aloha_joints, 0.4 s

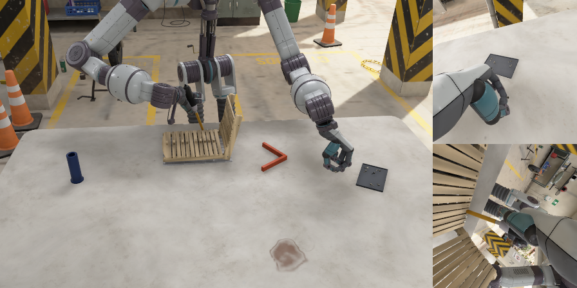R joints -7 51 -11 121 -66 88 -11, 278 -156 169, 13 98 -17, -94 7 -33, 0, tips 85 117 98, 31 59 101, 7 49 87. L joints 43 8 -31 73 0 -94 112, 788 115 47, 21 -32 -93, -15 -95 29, 0, tips 25 -49 133, 28 -65 135, 9 -56 79. Torso joints 561. Base. Camera 1711 -815 966, -75 37 -54, 44 90 0
[0.750, 0.144, -0.539, 1.275, -0.002, -1.641, 1.949, 0.00, 0.025, -0.049, 0.133, 0.028, -0.065, 0.135, 0.009, -0.056, 0.079, -0.128, 0.889, -0.194, 2.118, -1.159, 1.542, -0.194, 0.00, 0.085, 0.117, 0.098, 0.031, 0.059, 0.101, 0.007, 0.049, 0.087, 0.561, 0.000, 0.000, 0.000]

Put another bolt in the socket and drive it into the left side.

[0.671, 0.218, -0.575, 1.437, 0.152, -1.459, 1.832, 0.00, 0.025, -0.054, 0.131, 0.029, -0.060, 0.132, 0.009, -0.056, 0.079, -0.225, 0.889, -0.109, 2.115, -1.108, 1.540, -0.358, 0.00, 0.083, 0.118, 0.098, 0.032, 0.058, 0.097, 0.007, 0.051, 0.081, 0.561, 0.000, 0.000, 0.000]
